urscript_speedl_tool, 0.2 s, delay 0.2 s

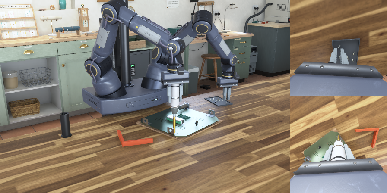R 118 435 1300, 0 100 0, -97 0 -25, 35. L 452 581 1743, 0 100 0, -98 0 -21, 10. Base. Camera 614, -1 31 95, 100 2 0

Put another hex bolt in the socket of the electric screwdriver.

speedl(in_tool([0.000, 0.000, 0.000, 0.00, 0.00, 0.00]), a=5) # right
rq_move(255) # right
speedl(in_tool([0.000, 0.000, 0.000, 0.00, 0.00, 0.00]), a=5) # left
rq_move(232) # left
set_base([0.000, 0.000, 0.00])
